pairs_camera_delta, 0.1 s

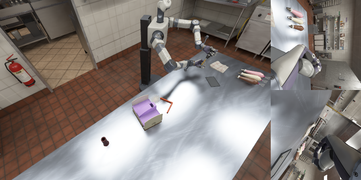R 774 -253 1451, 84 48 -25, 52 -61 59, 0, tips 18 39 106, 19 51 108, 6 44 70, -9 40 63, -21 40 57. L 784 -369 1260, 3 47 -88, -90 -37 -22, 0, tips 18 -32 123, 21 -40 122, 5 -34 118, -10 -39 74, -22 -37 72. Base. Camera 1075, -7 -66 -75

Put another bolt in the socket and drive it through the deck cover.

R: position x=+9 y=-3 z=+3 rotation rx=+2.3 ry=-1.9 rz=-5.2 thumb thumb_x=+0 thumb_y=+2 thumb_z=+0 index index_x=+1 index_y=-3 index_z=-2 middle middle_x=+0 middle_y=+0 middle_z=+1 ring ring_x=+0 ring_y=+0 ring_z=+0 little little_x=+0 little_y=+0 little_z=+0 | L: position x=+1 y=+0 z=-2 rotation rx=-4.2 ry=+0.4 rz=+8.0 thumb thumb_x=+4 thumb_y=-17 thumb_z=-6 index index_x=-6 index_y=+15 index_z=-10 middle middle_x=+0 middle_y=+1 middle_z=-1 ring ring_x=+0 ring_y=-1 ring_z=-8 little little_x=+0 little_y=-2 little_z=-13 | base forward=+0 left=+0 turn_left=+0.0
